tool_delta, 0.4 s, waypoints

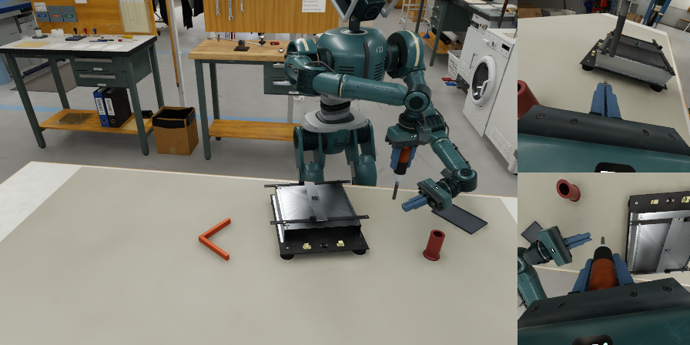R 410 567 944, -1 100 6, -97 0 -24, 34. L 462 731 949, -92 33 -22, -23 3 97, 2. Base. Camera 822, -1 53 85, 100 2 0

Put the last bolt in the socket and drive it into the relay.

R500500499500500498466 L523501535501514496498 B500500500
